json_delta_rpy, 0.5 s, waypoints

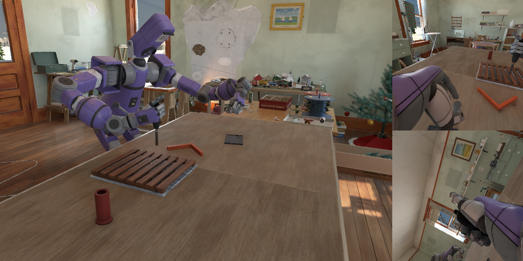R 547 -215 1005, -2 95 31, 100 -1 10, 0, tips 66 95 79, 21 34 77, 5 29 65, -11 29 62. L 634 139 915, -29 -54 -79, -79 60 -12, 0, tips 17 -36 106, 18 -58 108, 6 -43 74, -10 -41 66. Base. Camera 1390 -1004 1237, -62 73 -29, 76 65 2

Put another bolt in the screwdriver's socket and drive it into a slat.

{"right": {"position": {"x": 0.0, "y": 0.1, "z": 0.4}, "rotation": {"roll": -0.2, "pitch": 0.0, "yaw": 0.0}, "thumb": {"thumb_x": -2.7, "thumb_y": 1.0, "thumb_z": -0.1}, "index": {"index_x": 0.2, "index_y": 0.0, "index_z": -4.0}, "middle": {"middle_x": 0.1, "middle_y": 1.3, "middle_z": -2.5}, "ring": {"ring_x": -0.2, "ring_y": 1.6, "ring_z": -1.1}}, "left": {"position": {"x": 23.3, "y": 90.0, "z": -78.0}, "rotation": {"roll": 27.4, "pitch": -15.1, "yaw": -17.3}, "thumb": {"thumb_x": -0.2, "thumb_y": -0.3, "thumb_z": 0.4}, "index": {"index_x": -0.1, "index_y": 0.0, "index_z": 0.0}, "middle": {"middle_x": 0.4, "middle_y": 0.6, "middle_z": -0.6}, "ring": {"ring_x": 0.0, "ring_y": 0.0, "ring_z": 0.1}}}
